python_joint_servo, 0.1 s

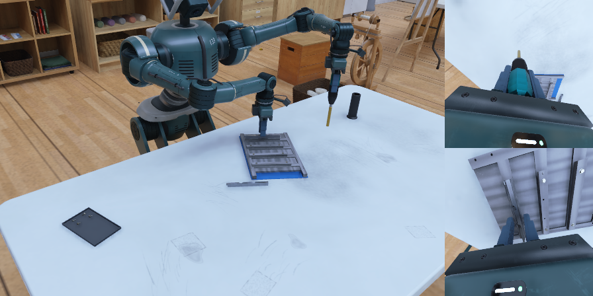R joints 83 -12 -96 84 -97 85 39, 332 155 815, 0 1 -100, 85 -53 0, 22. L joints 124 61 -116 90 -74 95 -109, 470 377 998, 0 1 -100, 70 -71 -1, 34. Torso joints 315. Base. Camera 1356 -873 1575, -67 54 -50, 62 79 3
right.servo_j([1.441, -0.210, -1.667, 1.467, -1.696, 1.487, 0.681])
right.gripper.move(0.022)
left.servo_j([2.168, 1.058, -2.024, 1.573, -1.289, 1.653, -1.902])
left.gripper.move(0.034)
torso.move(0.315)
base.move(0.000, 0.000, 0.000)

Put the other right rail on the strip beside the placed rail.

right.servo_j([1.476, -0.146, -1.635, 1.508, -1.665, 1.512, 0.653])
left.servo_j([2.169, 1.060, -2.021, 1.574, -1.288, 1.652, -1.904])
left.gripper.move(0.000)
